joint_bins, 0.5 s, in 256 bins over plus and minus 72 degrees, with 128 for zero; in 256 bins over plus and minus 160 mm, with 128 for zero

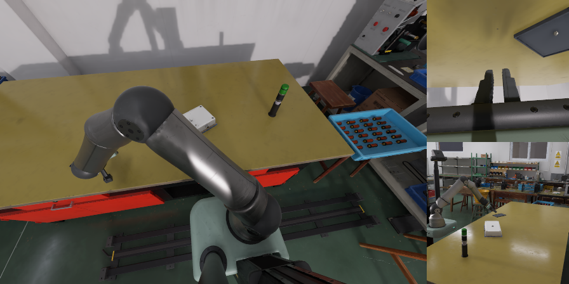R joints -52 41 21 98 -95 42 -63, 404 569 81, 70 31 -64, -41 91 -1, 13. Torso joints 404. Base. Camera 2 139 643, 55 -9 -83, -16 -99 0

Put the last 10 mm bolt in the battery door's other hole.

135 144 137 125 40 119 166 30 128 128 128 128
